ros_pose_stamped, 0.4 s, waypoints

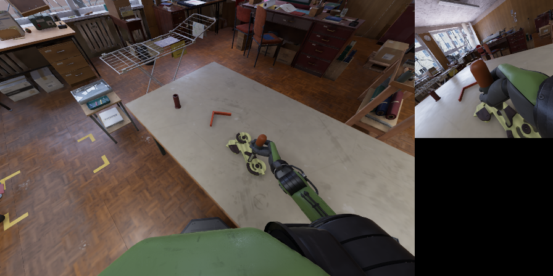R 452 -245 915, 60 64 -48, 76 -64 11, 1, tips 15 45 122, 23 62 123, 6 60 123, -10 45 57. Base. Head -5 54. Camera 123 -7 1456, 59 -5 -81, -9 -100 0
pose: {position: {x: 0.4516, y: -0.2446, z: 0.9148}, orientation: {x: -0.767, y: -0.390, z: -0.480, w: 0.174}}
gripper: {position: 0.0014}
thumb: {thumb_x: 0.0149, thumb_y: 0.0446, thumb_z: 0.1223}
index: {index_x: 0.0234, index_y: 0.0618, index_z: 0.1231}
middle: {middle_x: 0.0061, middle_y: 0.0601, middle_z: 0.1232}
ring: {ring_x: -0.0103, ring_y: 0.0450, ring_z: 0.0574}
base: {forward: 0.0000, left: 0.0000, turn_left: 0.000}
head: {pan: -0.086, tilt: 0.941}

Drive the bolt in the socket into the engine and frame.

pose: {position: {x: 0.4518, y: -0.2448, z: 0.9093}, orientation: {x: -0.768, y: -0.386, z: -0.481, w: 0.174}}
gripper: {position: 0.0000}
thumb: {thumb_x: 0.0120, thumb_y: 0.0626, thumb_z: 0.1142}
index: {index_x: 0.0225, index_y: 0.0572, index_z: 0.1221}
middle: {middle_x: 0.0059, middle_y: 0.0517, middle_z: 0.1185}
ring: {ring_x: -0.0103, ring_y: 0.0440, ring_z: 0.0569}
